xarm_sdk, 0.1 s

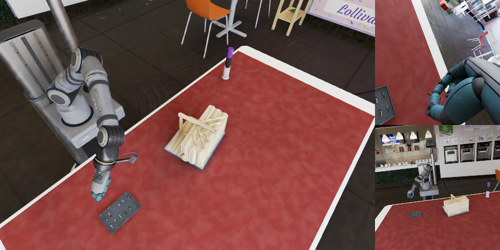R 535 -146 223, -15 -10 -98, 42 -91 3, 0, tips 15 34 90, 16 44 92, 5 37 59. Base. Camera 920 -167 946, -40 46 -79, 74 67 1
arm.set_servo_cartesian([535.4, -145.8, 222.7, 178.2, 10.3, 24.8])
arm.set_gripper_position(0)
arm.move_thumb(14.9, 33.6, 90.0)
arm.move_index(15.9, 44.3, 91.8)
arm.move_middle(5.4, 37.1, 58.6)
base.move(0.0, 0.0, 0.0)

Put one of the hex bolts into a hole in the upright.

arm.set_servo_cartesian([539.1, -144.8, 230.2, 178.3, 13.8, 27.5])
arm.set_gripper_position(5)
arm.move_thumb(14.7, 34.8, 89.4)
arm.move_index(16.1, 44.0, 91.0)
arm.move_middle(5.3, 37.0, 59.1)
